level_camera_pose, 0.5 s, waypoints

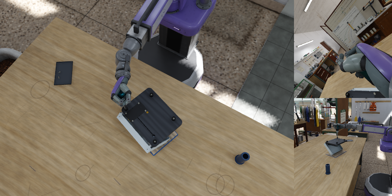R -82 957 375, 62 5 -79, -78 -7 -62, 0, tips 36 65 102, 18 32 74, 6 29 74, -8 26 69, -18 28 69. Base. Camera 1300, -2 92 39, 100 2 0
R479739344562505421422493438000t500500500i500500500m500500500r500500500l500500500 B500500500

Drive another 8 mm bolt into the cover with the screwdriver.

R479740344562504421422493438000t498502499i500499499r499500497l501500484
